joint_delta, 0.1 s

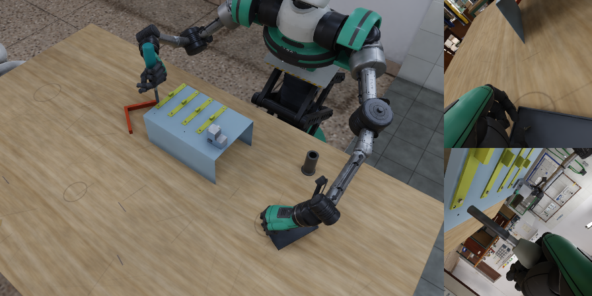R joints 38 40 2 108 89 -56 -124, 635 -241 261, 98 16 -8, -17 98 -11, 0, tips 15 53 119, 22 43 123, 5 36 118, -9 39 72, -22 38 69. L joints 88 36 -71 38 110 -76 -78, 670 288 23, 0 0 -100, -30 96 0, 2, tips 18 -34 106, 18 -60 107, 6 -43 74, -10 -40 66, -21 -39 60. Torso joints 157. Base. Camera 1151 454 1013, -50 -38 -78, -60 80 -1

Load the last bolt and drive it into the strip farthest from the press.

R502503499501499498506500t513523485i492480487m499496497r500501494l501502491 L483497504497499507483501i500500500m500500500r500500500l500500500
